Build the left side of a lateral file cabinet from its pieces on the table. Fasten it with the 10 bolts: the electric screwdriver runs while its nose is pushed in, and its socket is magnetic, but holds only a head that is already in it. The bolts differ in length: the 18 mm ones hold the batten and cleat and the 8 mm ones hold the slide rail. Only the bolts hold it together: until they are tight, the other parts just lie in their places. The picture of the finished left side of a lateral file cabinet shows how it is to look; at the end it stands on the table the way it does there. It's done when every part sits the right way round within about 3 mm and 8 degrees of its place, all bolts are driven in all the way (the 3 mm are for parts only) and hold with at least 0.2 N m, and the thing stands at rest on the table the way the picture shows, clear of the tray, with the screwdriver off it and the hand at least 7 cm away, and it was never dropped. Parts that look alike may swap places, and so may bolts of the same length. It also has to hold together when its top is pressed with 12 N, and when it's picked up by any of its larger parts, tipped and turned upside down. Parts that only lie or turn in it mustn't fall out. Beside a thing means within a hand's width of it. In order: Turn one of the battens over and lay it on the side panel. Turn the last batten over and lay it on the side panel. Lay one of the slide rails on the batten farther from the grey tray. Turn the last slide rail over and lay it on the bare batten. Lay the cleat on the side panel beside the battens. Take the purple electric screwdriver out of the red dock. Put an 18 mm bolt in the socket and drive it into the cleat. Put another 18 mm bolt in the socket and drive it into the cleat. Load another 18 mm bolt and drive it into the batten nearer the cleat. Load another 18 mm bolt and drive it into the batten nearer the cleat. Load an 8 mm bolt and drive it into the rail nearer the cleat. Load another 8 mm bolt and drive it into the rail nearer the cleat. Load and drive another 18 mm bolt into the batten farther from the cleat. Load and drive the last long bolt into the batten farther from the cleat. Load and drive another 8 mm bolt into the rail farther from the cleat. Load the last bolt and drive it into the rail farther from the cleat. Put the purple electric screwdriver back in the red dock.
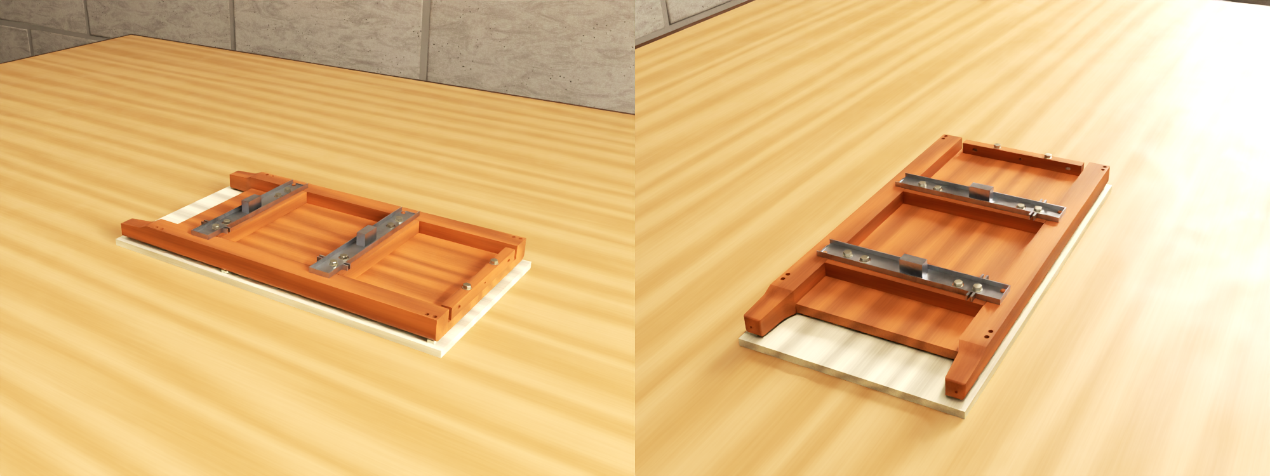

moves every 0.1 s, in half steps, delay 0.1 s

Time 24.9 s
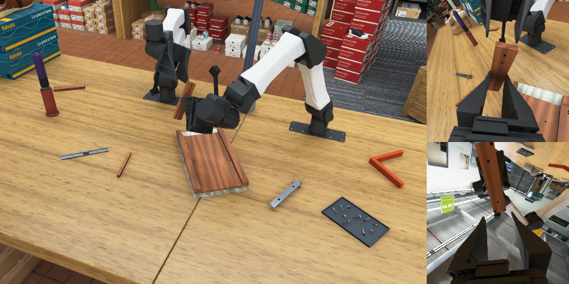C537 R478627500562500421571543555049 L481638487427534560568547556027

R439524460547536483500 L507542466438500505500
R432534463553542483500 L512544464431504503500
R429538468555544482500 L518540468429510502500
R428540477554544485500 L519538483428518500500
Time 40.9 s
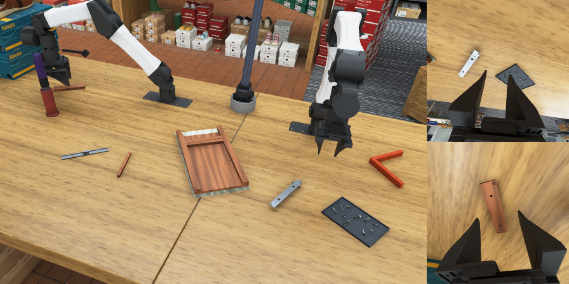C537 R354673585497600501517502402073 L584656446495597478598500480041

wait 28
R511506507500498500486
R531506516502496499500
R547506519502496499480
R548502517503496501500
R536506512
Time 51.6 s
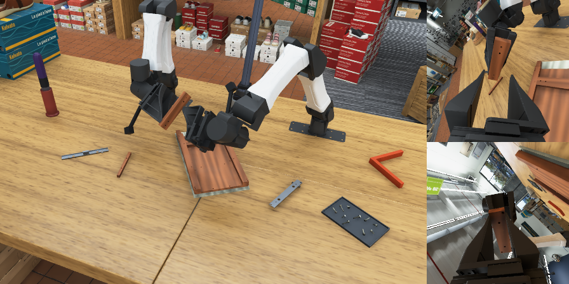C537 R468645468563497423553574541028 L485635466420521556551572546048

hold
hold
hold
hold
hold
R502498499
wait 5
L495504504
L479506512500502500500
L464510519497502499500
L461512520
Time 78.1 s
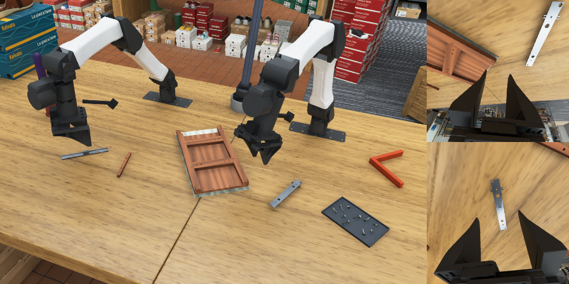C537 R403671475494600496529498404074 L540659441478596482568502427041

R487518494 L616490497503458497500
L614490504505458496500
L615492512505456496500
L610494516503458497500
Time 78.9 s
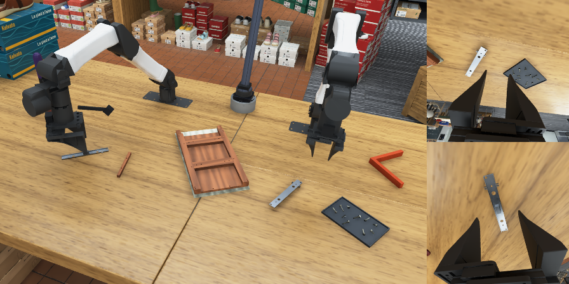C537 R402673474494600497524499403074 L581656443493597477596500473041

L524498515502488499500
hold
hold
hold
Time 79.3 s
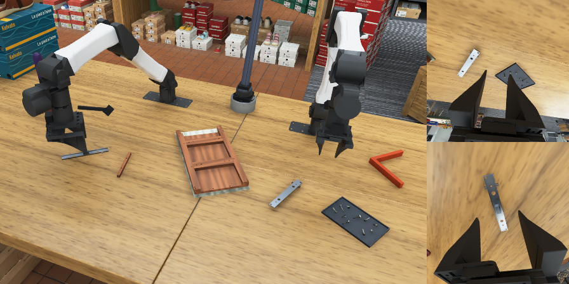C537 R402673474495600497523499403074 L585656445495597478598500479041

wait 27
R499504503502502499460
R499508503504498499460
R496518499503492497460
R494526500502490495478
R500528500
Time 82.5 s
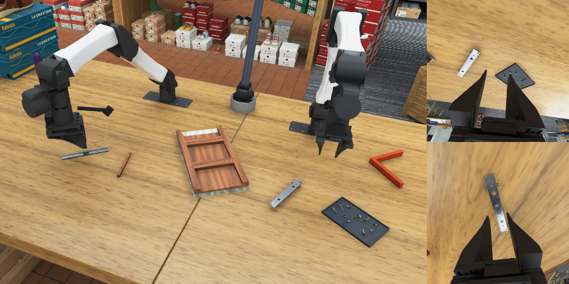C537 R401674474495600498525499403025 L585656445495597478598500479041

R502526499
R500526500
R499520503
hold
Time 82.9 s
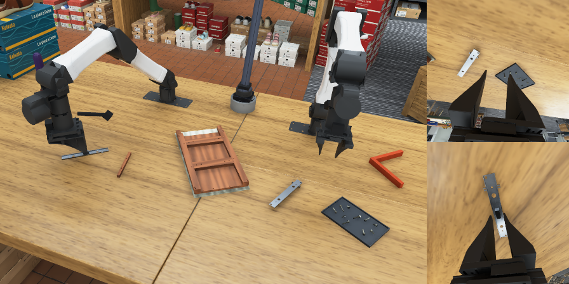C537 R401679473497600498528499404022 L585656445495597478598500479041

R501508502
hold
hold
hold
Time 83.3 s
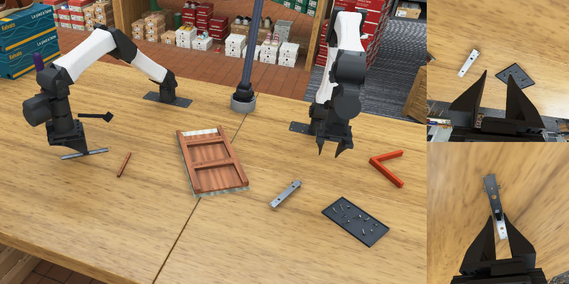C537 R401680474497600499528500404022 L585656445495597478598500479041

hold
hold
R500508500
R502512499
hold
R499510503
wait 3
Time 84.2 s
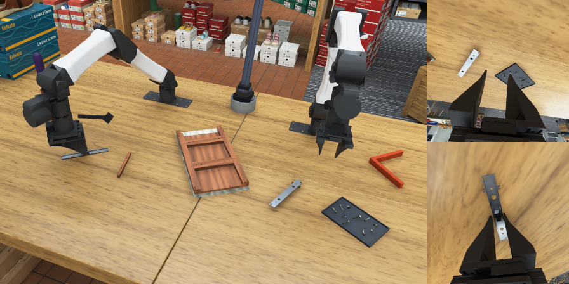C537 R401681473496600498528499404022 L585656445495597478598500479041

hold
hold
R503508501501500497478
hold
hold
R500506500
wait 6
R501502502
R500480500
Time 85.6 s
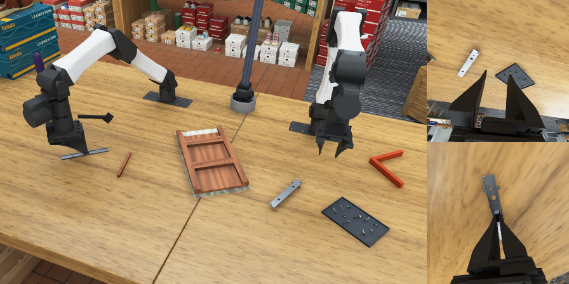C537 R401681473497600498528499404006 L585656445495597478598500479041

R509458497500494500500
R537450491500472500500
R570454488500446500500
R598460482500426500500
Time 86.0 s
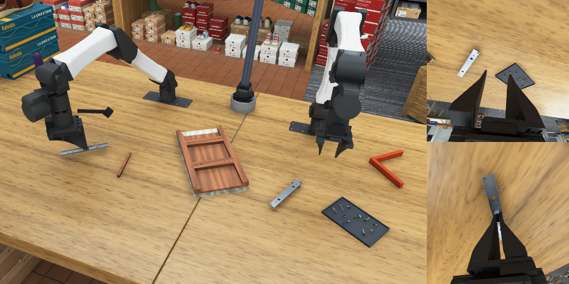C537 R404675473497600499535500406006 L585656445495597478598500479041

R606466481499416503500
R611474490499410503500
R611482501500408500500
R608486506501408502500
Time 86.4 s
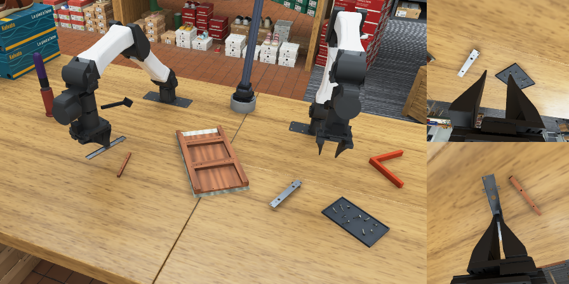C537 R425670469498600498579500439006 L585656445495597478598500479041

R607488508501408502500
R604488512501408502500
R600486513498408501500
R596484514498408501500
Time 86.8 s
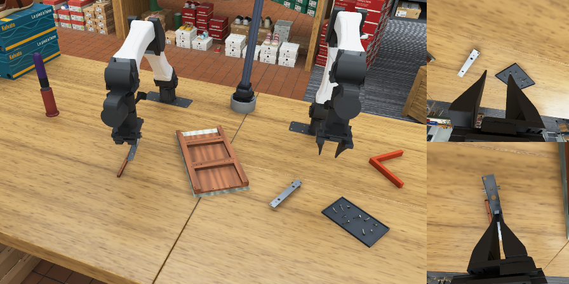C537 R446668470499600498600501499006 L585656445495597478598500479041

R594482519499406503500
R594484524499406503500
R592486526498408501500
R589490530498408501500
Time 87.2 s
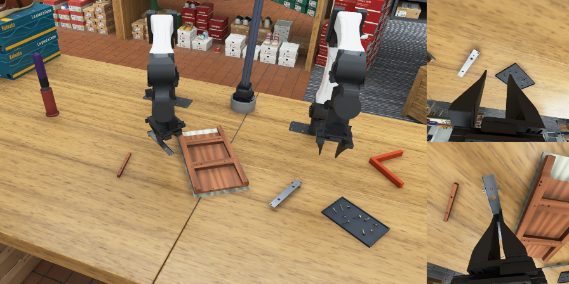C537 R466666474500600497580502560006 L585656445495597478598500479041

R589492534499408503500
R586490539499408503500
R583490542498412501500
R572492542498422501500
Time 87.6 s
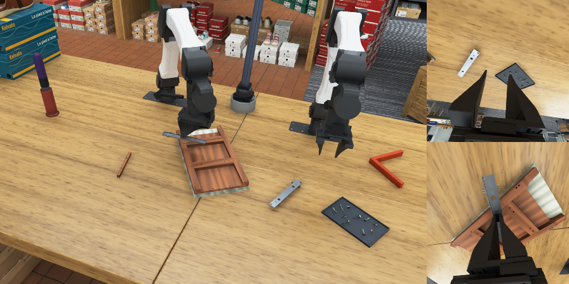C537 R484665480501600497529502596006 L585656445495597478598500479041

R559498534498438501500
R540510522500458500500
R523522511500476500500
R510528505
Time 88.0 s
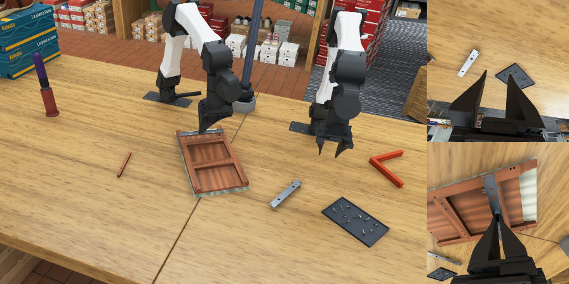C537 R496666487501600498485502599006 L585656445495597478598500479041

R503526503
R501516502
R503506501500498500500
hold
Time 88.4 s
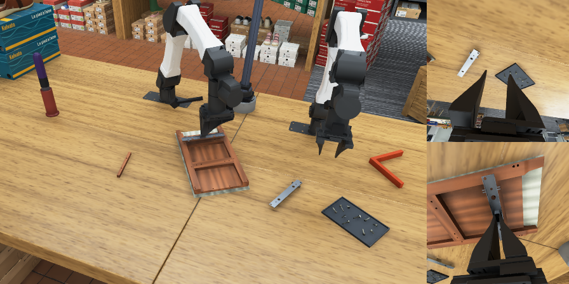C537 R497670487501600498481502598006 L585656445495597478598500479041

R502502499
hold
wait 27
R503508501499500498500
R505512502
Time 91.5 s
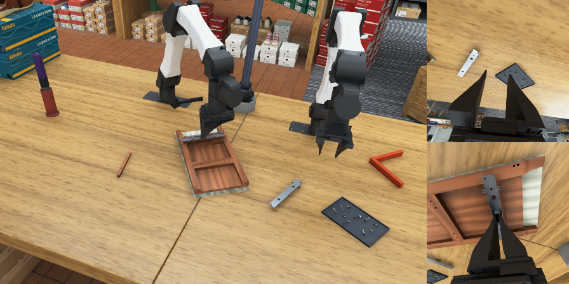C537 R497670487502600498481503598006 L585656445495597478598500479041

R506512504
R504508501
R502506499
hold
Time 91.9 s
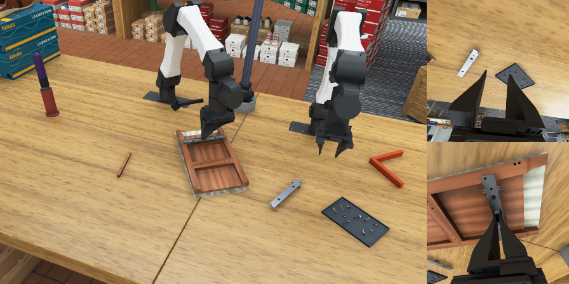C537 R498672488502600497481503598006 L585656445495597478598500479041

R503504501500500500500
hold
R501504502
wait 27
R501504502500502500500
R499508504
R500510506
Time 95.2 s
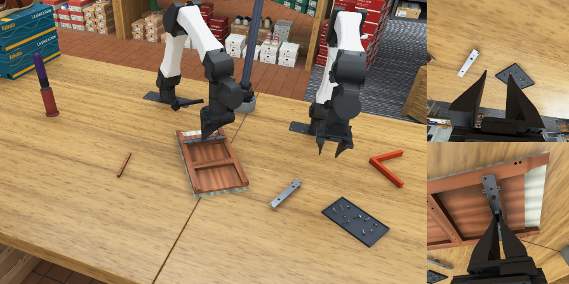C537 R498672487502600497481504598006 L585656445495597478598500479041

R499514509504502501500
R497516510
R500516511
R500518513507502502500
R498520511
R498520511506502500500
hold
R499516509
R498510507504502501500
R500508506
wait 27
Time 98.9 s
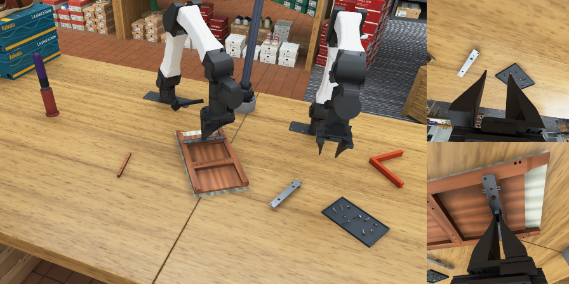C537 R498673488502600497482504598006 L585656445495597478598500479041

hold
hold
hold
hold
R499512509
R498518513509502501500
R493522517513502502500
R494522524514502503500
R493522528516502503500
R489522529
R493524528
R497524520513502502500
R497524516511502500500
R499522515
R500518513509502501500
R500514511506502500500
R498514507
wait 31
R500518511508500499500
R498524513510500499500
R497526520513500500500
R492528531518502502500
R490528538520502503500
R487530541523502505500
R489530534520502503500
R494530525515502501500
R497530520513500500500
R498532518513500500500
R499528515510500499500
R500522513
R500520513508500499500
hold
hold
hold
hold
hold
hold
hold
hold
hold
hold
hold
hold
hold
hold
hold
hold
hold
R498524513510500499500
R497528516512500498500
R495530523516500498500
R493532534520502501500
R490532542523502505500
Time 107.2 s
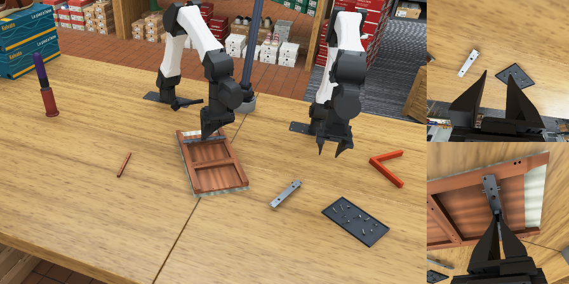C537 R498673488503600497482503598006 L585656445495597478598500479041

R486532545525502504500
R487534541
R494534530518502502500
R495534523515502501500
R497534520515502499500
R498530518513500500500
R497526516511500500500
R497526514
R497526514
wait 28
R498528518
R497534520513502500500
R491538529517502500500
R489538540522502503500
R485538548525502504500
R484538550527502505500
R487540541523502505500
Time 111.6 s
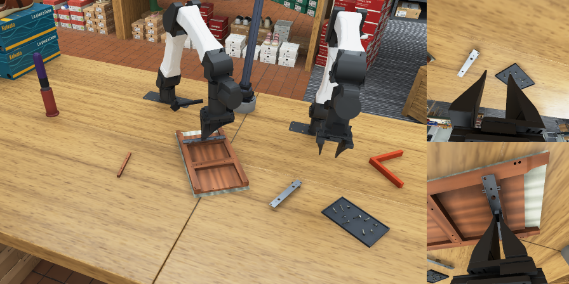C537 R498673488503600498482503598006 L585656445495597478598500479041

R493536528517502500500
R495534521515502499500
R499534520513502500500
R498532518
R498528513511502500500
R498526513
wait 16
R498526513509502501524
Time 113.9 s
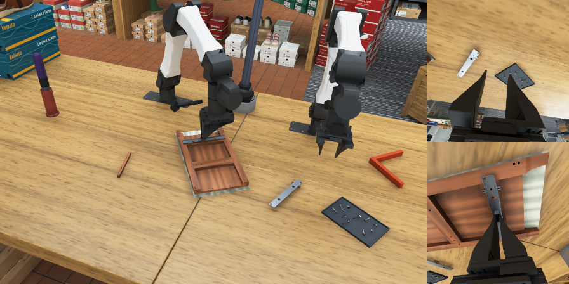C537 R497673488504600498482502598006 L585656445495597478598500479041

hold
hold
hold
hold
hold
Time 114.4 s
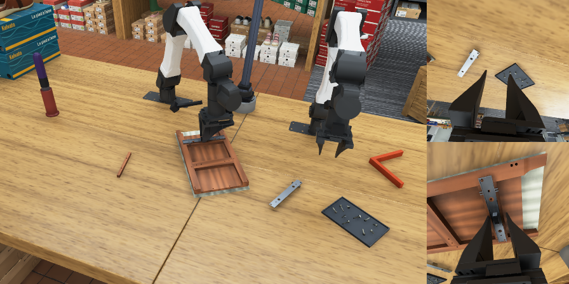C537 R497674489503600499482501598030 L585656445495597478598500479041

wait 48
R502510506506500498504 L495500498502502499506
R501488504 L480504486506512498500
R494462500503506501500 L459512470511524494513
R473438490496520501500 L436526459514534493500
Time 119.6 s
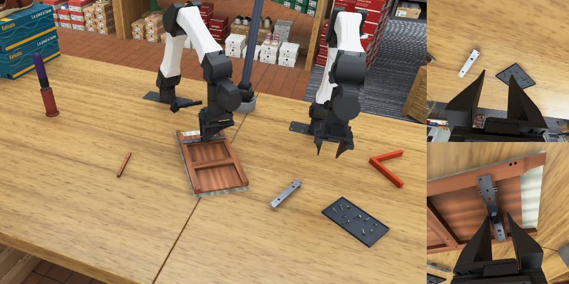C537 R497674489504600501482500598034 L583656444495598480597500476047

R448432485493536498500 L422538456518540491509
R421446481492556496500 L418544461518540491500
R404468486492572496503 L422544471518538491505
R396480495492580496500 L434542481516534492500
